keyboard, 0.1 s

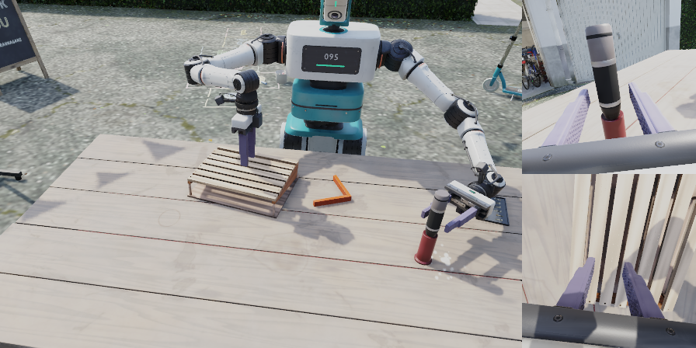R -41 722 1161, 0 100 0, 36 0 93, 44. L 474 737 872, -81 3 -58, -59 0 81, 61. Base. Camera 875, 0 56 83, 100 0 0

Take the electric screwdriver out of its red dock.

L> a5 s3
